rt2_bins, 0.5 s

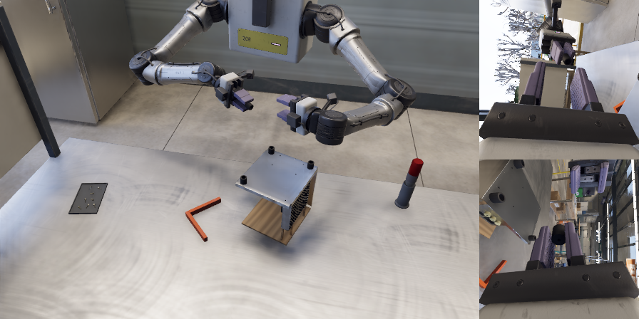R 469 118 342, 37 91 -19, 4 19 98, 19. L 487 249 377, -40 -91 -10, 2 10 -99, 38. Base. Camera 1382 562 960, -68 -35 -64, -45 89 -1

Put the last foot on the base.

0 118 162 155 160 122 120 255 121 106 132 112 132 125 164 128 128 128
